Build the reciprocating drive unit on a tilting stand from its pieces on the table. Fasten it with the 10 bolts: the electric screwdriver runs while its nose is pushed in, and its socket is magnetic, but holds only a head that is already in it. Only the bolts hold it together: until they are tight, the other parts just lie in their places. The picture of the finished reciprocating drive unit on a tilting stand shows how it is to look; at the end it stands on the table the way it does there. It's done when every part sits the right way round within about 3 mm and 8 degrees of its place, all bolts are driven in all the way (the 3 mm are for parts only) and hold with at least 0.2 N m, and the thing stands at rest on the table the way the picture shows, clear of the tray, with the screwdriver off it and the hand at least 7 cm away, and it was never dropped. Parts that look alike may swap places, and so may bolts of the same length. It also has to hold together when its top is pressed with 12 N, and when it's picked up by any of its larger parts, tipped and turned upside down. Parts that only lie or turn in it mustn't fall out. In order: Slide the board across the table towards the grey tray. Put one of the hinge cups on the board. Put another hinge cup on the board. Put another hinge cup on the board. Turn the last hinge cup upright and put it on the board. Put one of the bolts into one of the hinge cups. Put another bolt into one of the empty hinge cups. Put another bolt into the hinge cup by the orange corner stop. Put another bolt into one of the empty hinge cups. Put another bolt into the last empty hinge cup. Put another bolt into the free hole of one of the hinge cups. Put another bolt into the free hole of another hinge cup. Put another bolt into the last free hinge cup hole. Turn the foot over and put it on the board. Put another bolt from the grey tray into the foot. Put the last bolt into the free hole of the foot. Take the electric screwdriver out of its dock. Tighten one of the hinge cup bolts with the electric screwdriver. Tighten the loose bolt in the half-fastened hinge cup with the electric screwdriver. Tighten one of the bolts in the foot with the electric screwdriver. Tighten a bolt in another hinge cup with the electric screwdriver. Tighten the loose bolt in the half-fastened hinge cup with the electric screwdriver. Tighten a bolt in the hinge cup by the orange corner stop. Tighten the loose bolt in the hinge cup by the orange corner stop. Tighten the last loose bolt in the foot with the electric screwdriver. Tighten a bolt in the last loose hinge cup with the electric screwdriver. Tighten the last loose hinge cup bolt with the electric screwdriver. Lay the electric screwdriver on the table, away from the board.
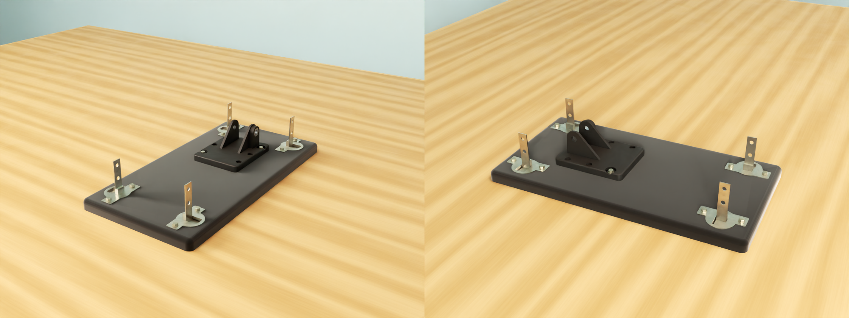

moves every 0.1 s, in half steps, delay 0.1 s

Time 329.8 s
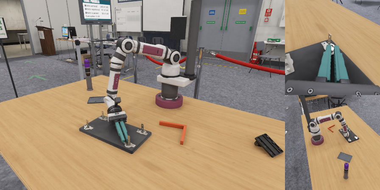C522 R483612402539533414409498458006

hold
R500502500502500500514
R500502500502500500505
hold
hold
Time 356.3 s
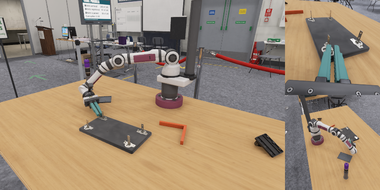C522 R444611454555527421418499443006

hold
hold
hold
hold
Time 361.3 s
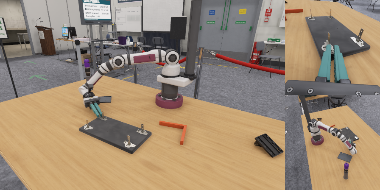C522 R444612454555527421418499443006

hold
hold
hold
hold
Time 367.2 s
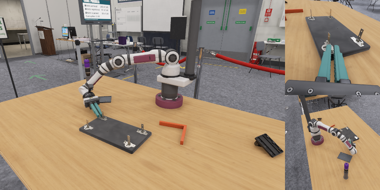C522 R444612454555527421418499443006

hold
hold
hold
R500496500
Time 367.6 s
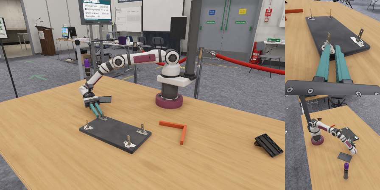C522 R444612454555527421418499443011

R500482502
R497466508502498502500
R493460521505494509500
R489462535506488515500
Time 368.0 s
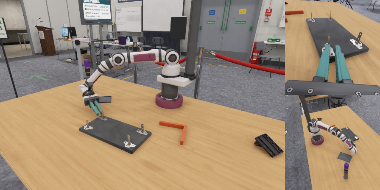C522 R443608455555528421418498443011

R483472544509484520500
R483484548513480524500
R483492550512478526500
R483498550512478526500
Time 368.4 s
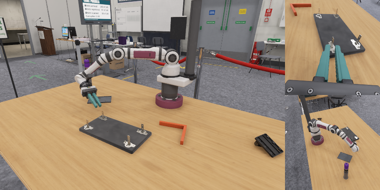C522 R440602463558541429425491434011

R483500550512480526500
R482502552514480528500
R482504552514478526500
R483504550514478526500
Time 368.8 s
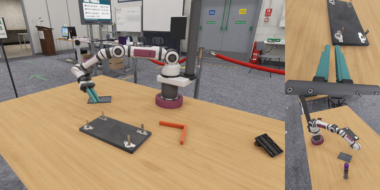C522 R436602475557559443439484422011

R483506550512480526500
R483506550512480526500
R481504550514478528500
R481502550514480528500
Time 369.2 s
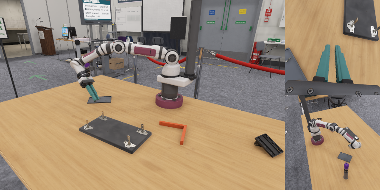C522 R432603485552574457455481413011

R479504549514480526500
R479504549514480526500
R479504549514480528500
R479504549514480528500
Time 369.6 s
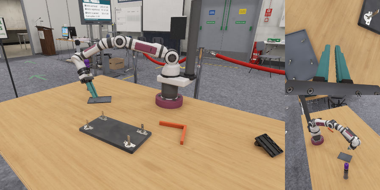C522 R427603496541587472473483405011

R479504549514478526500
R479504549514478526500
R479506549514480528500
R477508549514480528500
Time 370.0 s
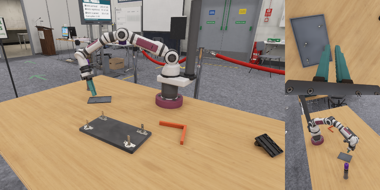C522 R423604507525596486491488401011

R474510553514480526500
R474516555513482524500
R476526551511484522500
R482536542508488515500
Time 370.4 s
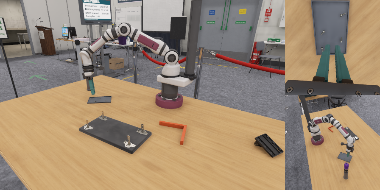C522 R417606518507600497507497400011

R488536525505494509500
R495530509
R500518502
hold
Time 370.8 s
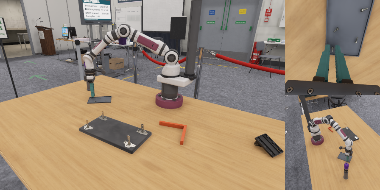C522 R415613523499600501513501401011

hold
hold
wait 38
R500502500
R498506498
